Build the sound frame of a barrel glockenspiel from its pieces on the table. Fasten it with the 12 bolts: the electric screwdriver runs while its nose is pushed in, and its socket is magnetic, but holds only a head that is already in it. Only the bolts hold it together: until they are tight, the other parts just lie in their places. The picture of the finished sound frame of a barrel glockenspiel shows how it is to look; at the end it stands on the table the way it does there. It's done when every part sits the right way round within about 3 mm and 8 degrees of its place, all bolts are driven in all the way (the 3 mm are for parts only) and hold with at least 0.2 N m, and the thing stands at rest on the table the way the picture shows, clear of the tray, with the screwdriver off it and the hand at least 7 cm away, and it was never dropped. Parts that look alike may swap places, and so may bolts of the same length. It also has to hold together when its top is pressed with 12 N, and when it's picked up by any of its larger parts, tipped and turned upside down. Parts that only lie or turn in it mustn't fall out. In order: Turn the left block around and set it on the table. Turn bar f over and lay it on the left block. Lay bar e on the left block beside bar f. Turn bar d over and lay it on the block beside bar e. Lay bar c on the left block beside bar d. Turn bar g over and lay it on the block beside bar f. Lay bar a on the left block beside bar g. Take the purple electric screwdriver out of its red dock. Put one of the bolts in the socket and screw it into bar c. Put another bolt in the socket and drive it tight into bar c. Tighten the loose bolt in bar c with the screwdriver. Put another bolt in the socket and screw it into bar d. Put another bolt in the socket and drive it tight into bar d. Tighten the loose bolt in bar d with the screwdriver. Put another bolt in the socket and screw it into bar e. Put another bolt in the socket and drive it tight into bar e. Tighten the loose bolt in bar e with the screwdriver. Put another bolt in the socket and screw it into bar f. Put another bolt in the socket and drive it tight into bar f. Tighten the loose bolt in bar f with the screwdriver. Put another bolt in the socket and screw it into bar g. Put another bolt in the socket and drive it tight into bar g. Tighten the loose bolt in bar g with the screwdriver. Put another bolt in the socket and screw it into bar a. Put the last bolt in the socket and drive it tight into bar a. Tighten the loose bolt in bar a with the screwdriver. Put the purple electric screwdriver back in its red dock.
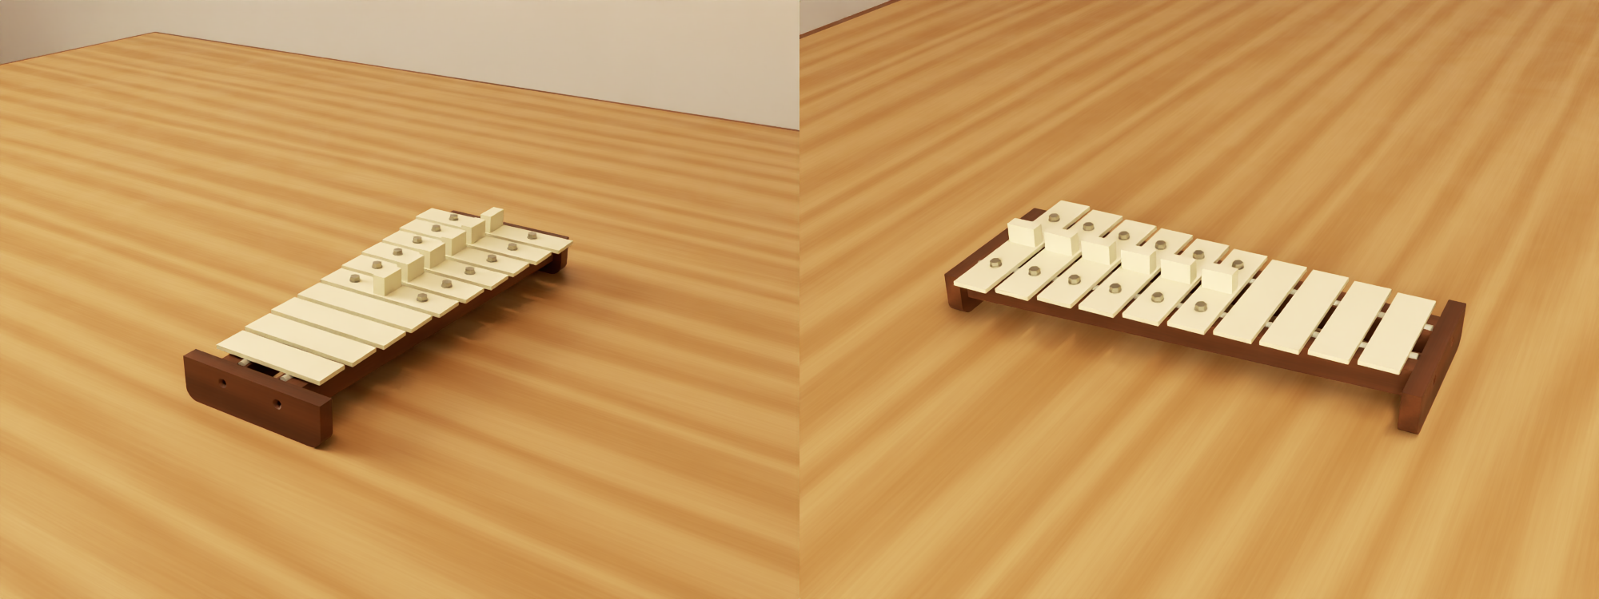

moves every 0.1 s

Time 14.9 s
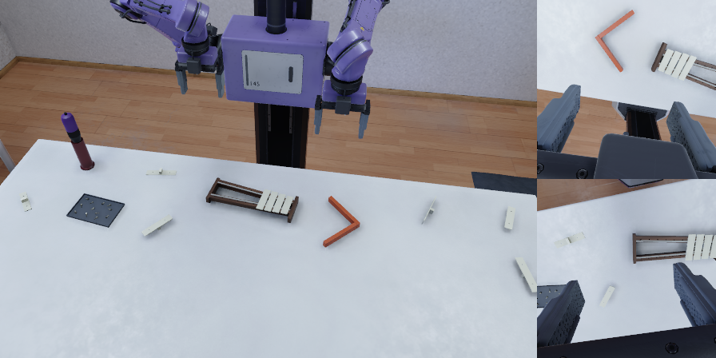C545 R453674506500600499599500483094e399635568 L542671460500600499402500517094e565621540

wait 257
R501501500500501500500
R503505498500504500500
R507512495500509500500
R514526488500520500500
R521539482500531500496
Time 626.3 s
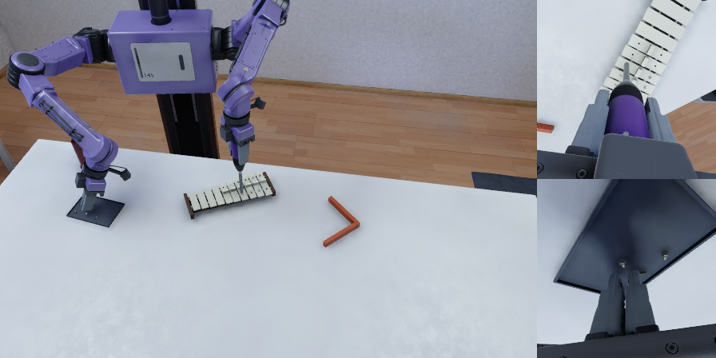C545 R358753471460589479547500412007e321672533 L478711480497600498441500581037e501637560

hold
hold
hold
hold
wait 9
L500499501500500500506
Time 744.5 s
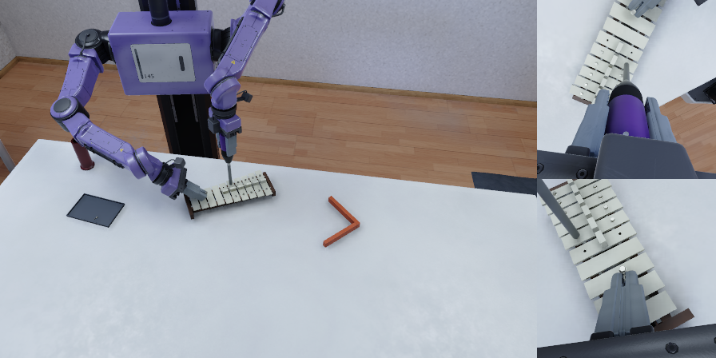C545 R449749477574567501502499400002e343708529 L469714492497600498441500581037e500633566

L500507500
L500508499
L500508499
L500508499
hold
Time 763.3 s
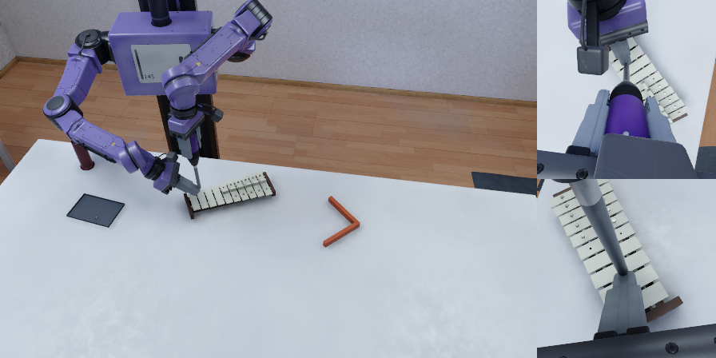C545 R445743477574567501502499400000e339706529 L446702477498600500543500590037e489642549

hold
hold
hold
hold
hold
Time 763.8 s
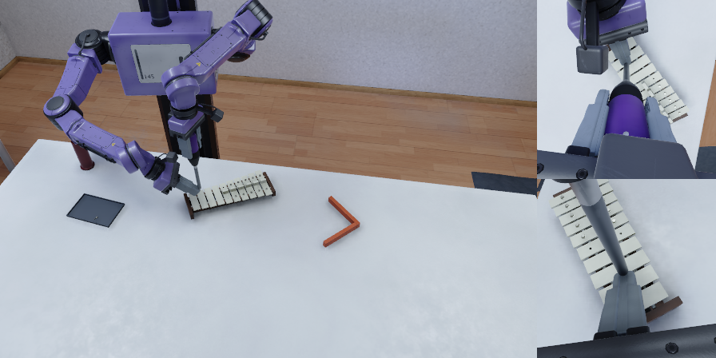C545 R445743477574567501502499400000e339706529 L446702477498600501543500590037e489642549

R500500500500500500514
R500500501500500500509
R500500500
hold
hold
hold
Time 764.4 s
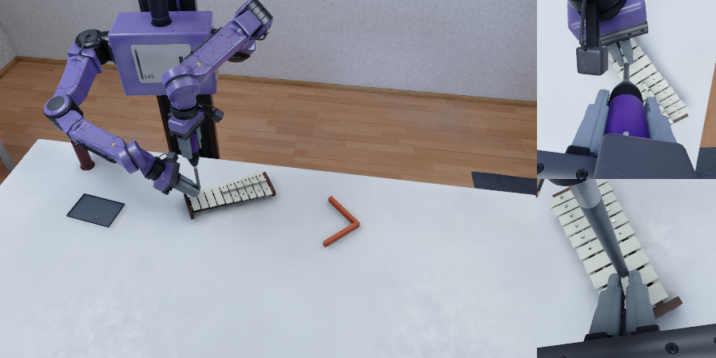C545 R445743477574567501502499400008e339706529 L446702477498600500543501590037e489642550

hold
R496499500
R490498500499499501500
R475498498497497506500 L501499502500499500500
R458500495495494511518 L504500504500498500500e507500501
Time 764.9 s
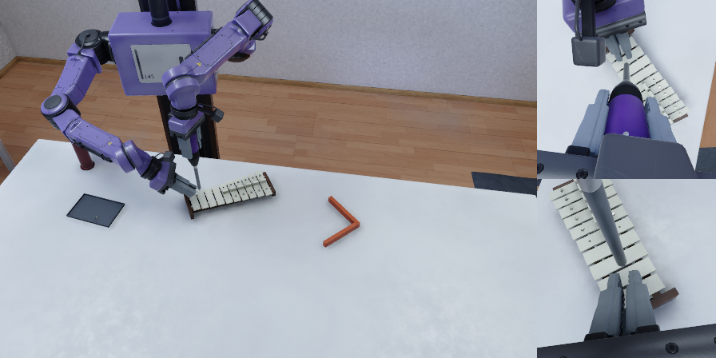C545 R440743476572570501504498400013e337706529 L446702477498600500542501591037e489642550

R440504492492491517500 L513502513500494500500
R428506491491489522500 L525506524500490501500
R422508490490487525500 L533509532500487501500
R421508489491485526500 L535511533500486501500
R422508488492484526500 L528513525501489501500
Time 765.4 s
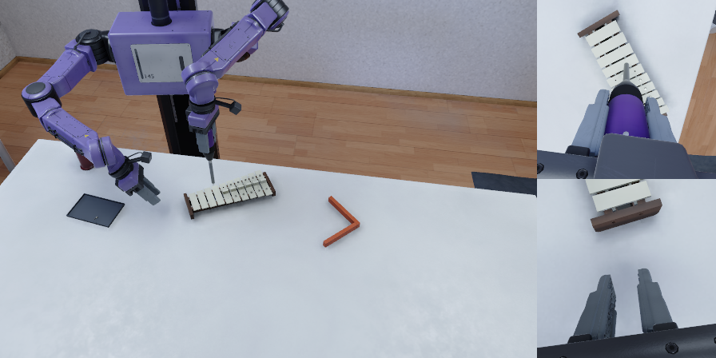C545 R411746472547588500523488403026e326695530 L457705487497600499528502596037e500640557

R422508487493484526500 L519515514
R421509487494483526500 L511514505
R421509488495483527500 L507511501
R426509490497483525500
R433508491498485523500 L502502501
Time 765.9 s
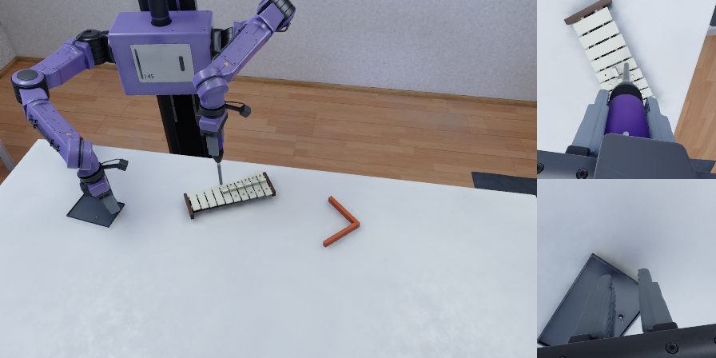C545 R379749467513599500548493413026e320685532 L462711489496600500525501597037e505641560

R450511493499489517500 L501501500
R469515496500493511500
R485515498500497506500 L500500499
R495511500
hold
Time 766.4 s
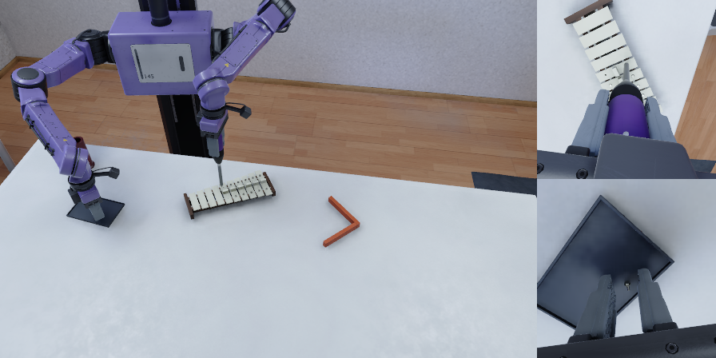C545 R368754465500600500556500417026e320684532 L462711489496600500525501597037e505641560

hold
hold
R500500500
hold
hold
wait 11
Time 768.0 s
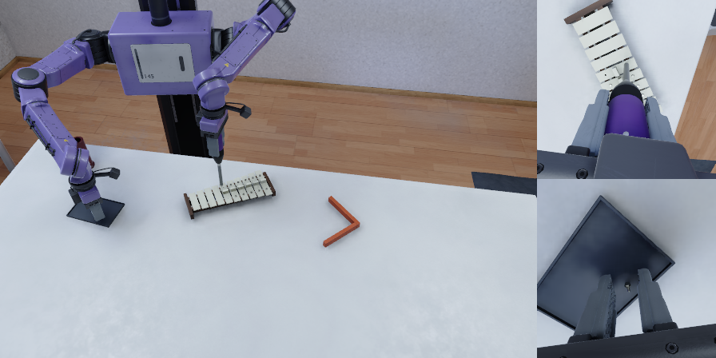C545 R368755465500600499556500417026e320684532 L462711489496600500525501597037e505641560

hold
hold
hold
hold
hold
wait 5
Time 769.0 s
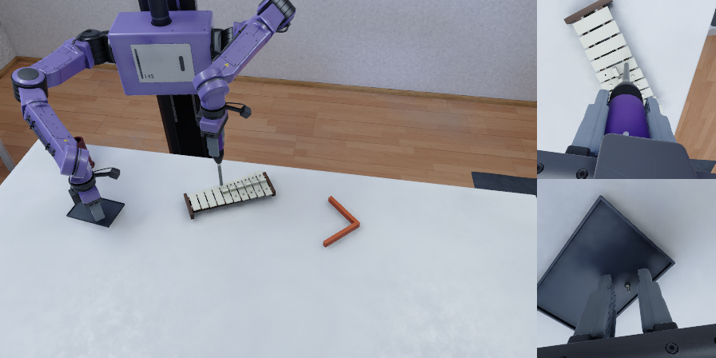C545 R368755465500600499556500417026e320684532 L462711489496600500525501597037e505641560

hold
hold
hold
hold
hold
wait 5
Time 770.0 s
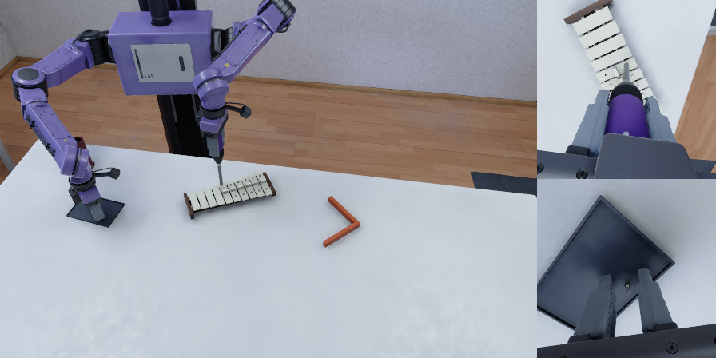C545 R368755465500600499556500417026e320684532 L462711489496600500525501597037e505641560

hold
R500500500500500500496 L500499501500500500506
L501499501
L502499501
R500501501500501500496 L503499500
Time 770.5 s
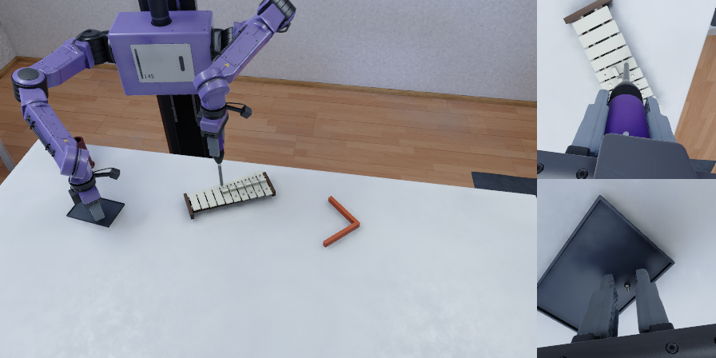C545 R368755465500600500555500417018e320684532 L462711489496600500525501597037e505641560

R500502501500502500500 L503499501
R500503501500502500496 L503499501
R500504500 L502500501
R500504500500501500496 L501501500
R500505501
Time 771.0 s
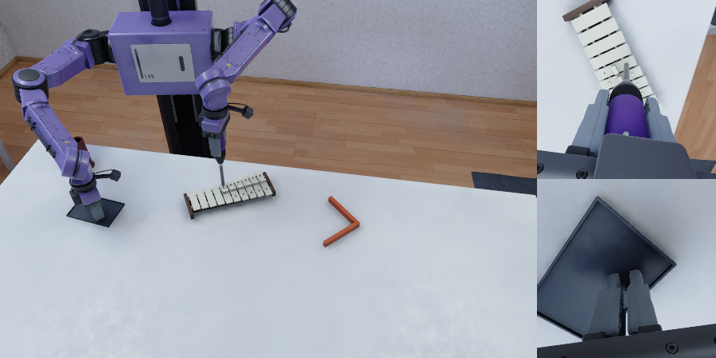C545 R369756465500600500554500416010e321685532 L463712489496600500525501597037e506641560

R500505501 L501501500
L502500500
L502499502
R500500500500500500497 L500499504
L498498503
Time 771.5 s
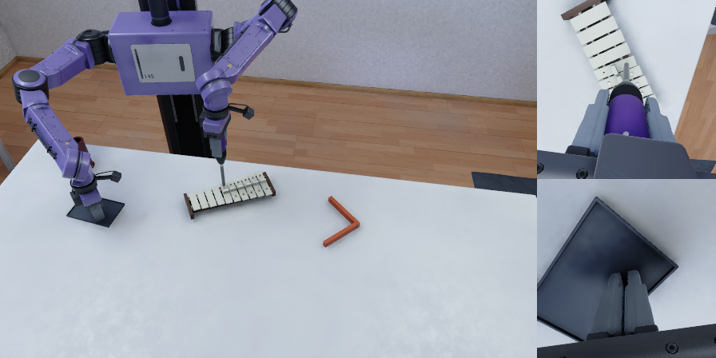C545 R369758465500600500553500415006e321685532 L463712489496600500525501597037e507641560

R499500501500500500497 L495499501
R499500501 L496499497
L499499495
R502500501 L503499496
R505500503 L505499500
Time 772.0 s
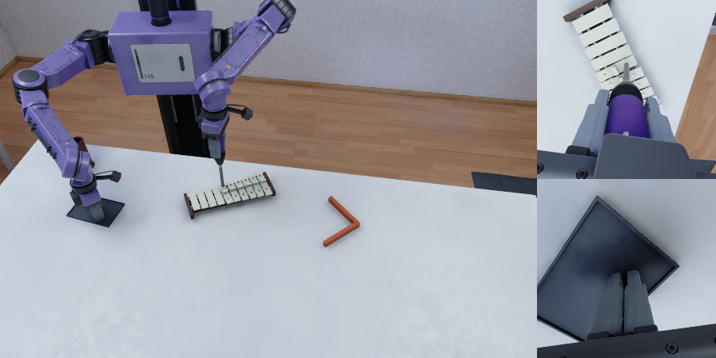C545 R369758466500600500553500415006e320685532 L463712488496600501525500597037e505641560

R510500507 L504499503
R512500510 L501499505
R511500509 L498499503
R508499507 L497498501
L497499499
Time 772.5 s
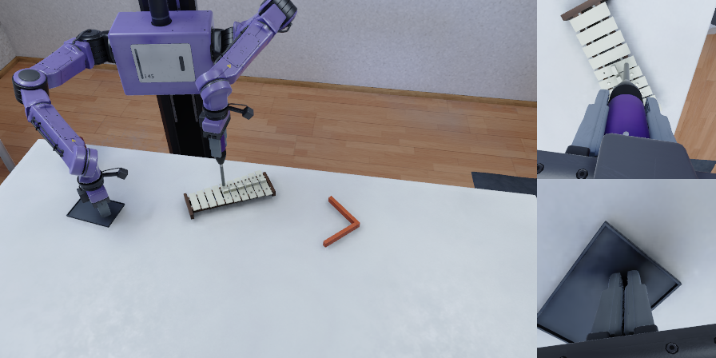C545 R373758469500600500553500415006e321685532 L463712489496600500525501597037e506641560

R502499502500500500506 L499500499
hold
hold
hold
R498500499
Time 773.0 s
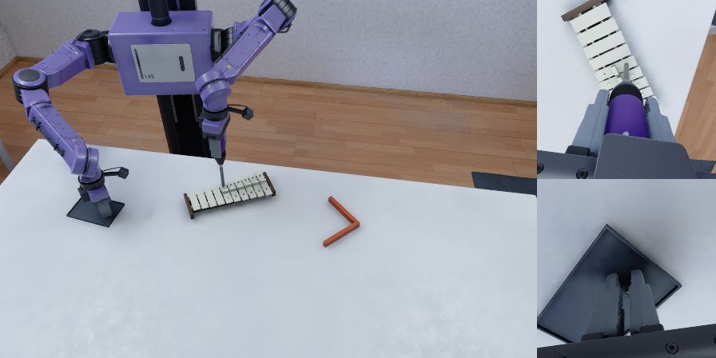C545 R373757469500600500553500415012e321685532 L463713489496600501525500597037e506641560

R494500497
R489500494
R486500492
R487500492
R491501495
